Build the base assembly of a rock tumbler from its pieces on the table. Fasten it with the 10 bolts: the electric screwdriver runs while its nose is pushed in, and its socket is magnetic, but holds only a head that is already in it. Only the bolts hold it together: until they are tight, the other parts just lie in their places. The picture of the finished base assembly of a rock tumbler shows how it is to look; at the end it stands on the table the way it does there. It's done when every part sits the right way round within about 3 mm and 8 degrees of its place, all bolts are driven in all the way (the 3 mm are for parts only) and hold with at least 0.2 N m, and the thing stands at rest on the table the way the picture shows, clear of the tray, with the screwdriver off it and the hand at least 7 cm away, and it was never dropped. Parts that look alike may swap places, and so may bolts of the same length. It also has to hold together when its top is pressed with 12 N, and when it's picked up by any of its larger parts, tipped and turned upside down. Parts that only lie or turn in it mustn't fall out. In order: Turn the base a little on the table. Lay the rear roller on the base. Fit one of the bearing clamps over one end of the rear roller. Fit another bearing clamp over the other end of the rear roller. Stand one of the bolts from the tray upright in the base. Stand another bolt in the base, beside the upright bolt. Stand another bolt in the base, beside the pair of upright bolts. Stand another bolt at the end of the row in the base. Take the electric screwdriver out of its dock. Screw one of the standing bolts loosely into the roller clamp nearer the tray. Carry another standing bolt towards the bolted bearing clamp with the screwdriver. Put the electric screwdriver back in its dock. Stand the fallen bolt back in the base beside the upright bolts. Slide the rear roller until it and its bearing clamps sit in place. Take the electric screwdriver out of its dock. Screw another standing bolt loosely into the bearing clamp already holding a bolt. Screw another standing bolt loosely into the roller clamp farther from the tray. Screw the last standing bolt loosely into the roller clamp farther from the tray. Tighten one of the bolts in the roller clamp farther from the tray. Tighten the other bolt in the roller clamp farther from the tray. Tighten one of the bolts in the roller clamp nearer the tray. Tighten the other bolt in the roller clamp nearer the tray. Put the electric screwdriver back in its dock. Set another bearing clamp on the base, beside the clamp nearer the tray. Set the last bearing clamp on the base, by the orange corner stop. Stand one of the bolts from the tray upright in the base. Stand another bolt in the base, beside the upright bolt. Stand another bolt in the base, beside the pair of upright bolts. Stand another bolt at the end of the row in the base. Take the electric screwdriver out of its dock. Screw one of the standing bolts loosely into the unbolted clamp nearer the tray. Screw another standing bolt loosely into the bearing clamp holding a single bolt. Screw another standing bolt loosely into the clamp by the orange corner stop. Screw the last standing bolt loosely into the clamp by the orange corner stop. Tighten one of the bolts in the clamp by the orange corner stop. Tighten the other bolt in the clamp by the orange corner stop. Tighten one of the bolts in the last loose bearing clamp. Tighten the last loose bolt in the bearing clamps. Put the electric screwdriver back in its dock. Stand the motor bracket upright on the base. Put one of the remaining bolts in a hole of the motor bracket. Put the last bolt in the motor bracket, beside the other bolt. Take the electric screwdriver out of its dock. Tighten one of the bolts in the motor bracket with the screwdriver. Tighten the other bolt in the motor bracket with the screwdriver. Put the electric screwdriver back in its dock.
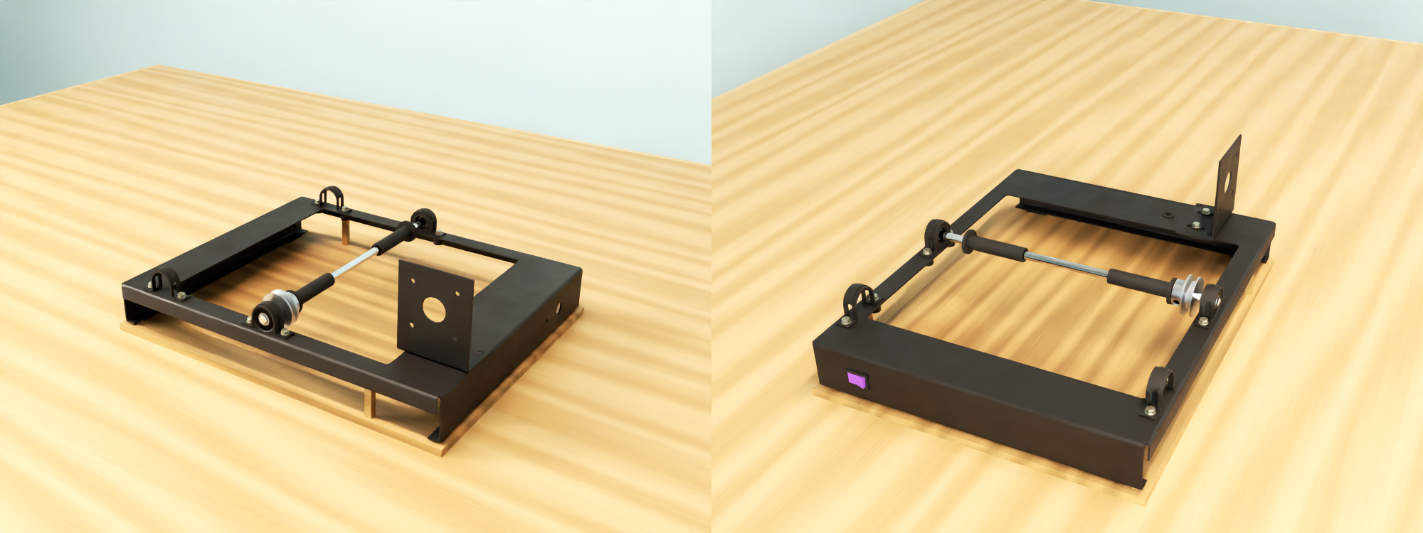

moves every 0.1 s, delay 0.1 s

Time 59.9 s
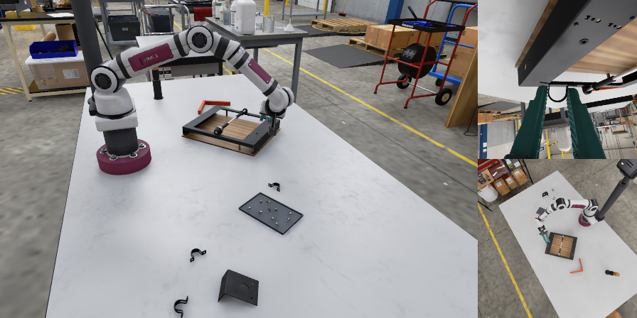C532 R526623523492560580402481504022

R512503530513497489500
R510506525511498490500
R507508520509499492500
R504509513506500495497
R502510507504501497500
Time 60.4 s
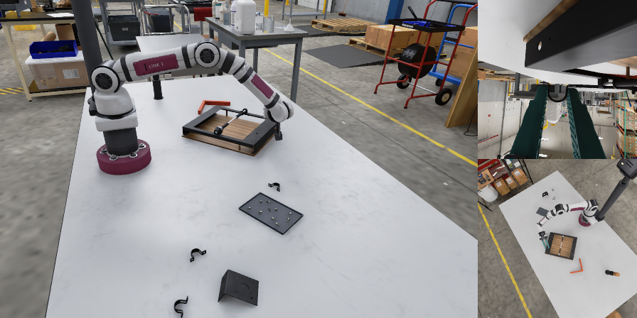C532 R531625536496544590400498497022

R501507502
hold
hold
hold
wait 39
R501501502
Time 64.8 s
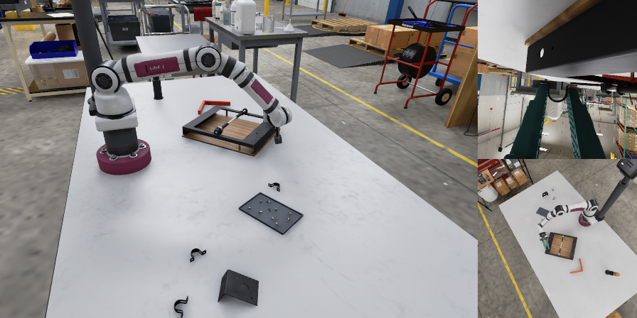C532 R531627537498541591400500498022

R502503503
R502503504
R502503504
R502503505
R502503505
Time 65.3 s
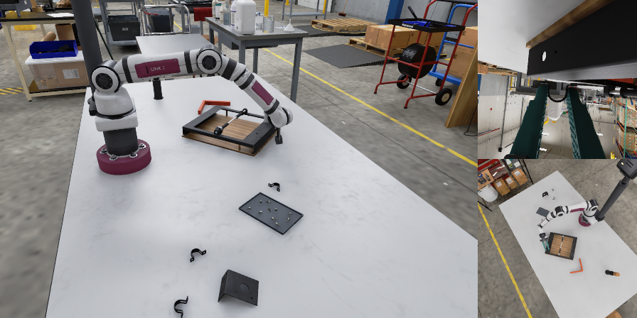C532 R532629539498541591400500498022

R502503504
R501504502
R501503500
R501502500
hold
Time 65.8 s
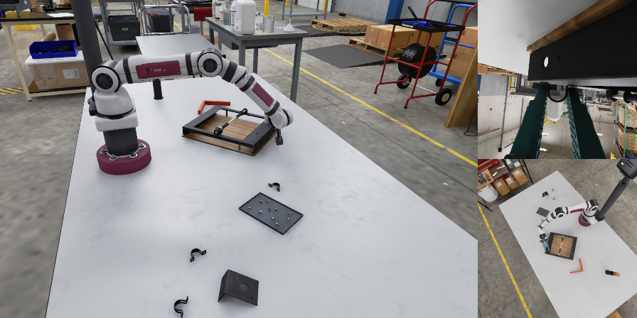C532 R533630540498541591400500498022

R500501500
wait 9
R500500500499500500510
hold
R500500500500500500500
hold
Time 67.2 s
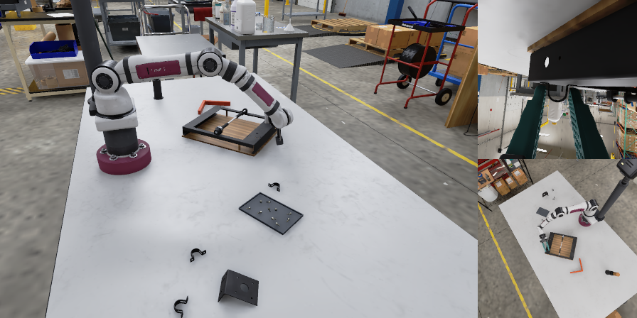C532 R533631540498542591400500498026

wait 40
R500499499
R500494495499499500500
R501488492498499500500
R501484492496497500500
R499483494492495501524
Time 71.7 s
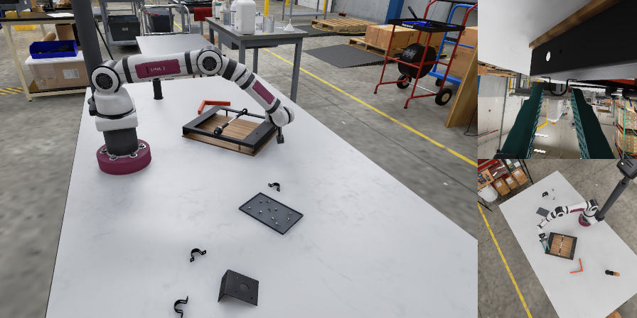C532 R533628538497543590400500497032

R498485497488494501500
R497488499485494501500
R498490501483494501500
R498491502482495500500
R499493501481496500500
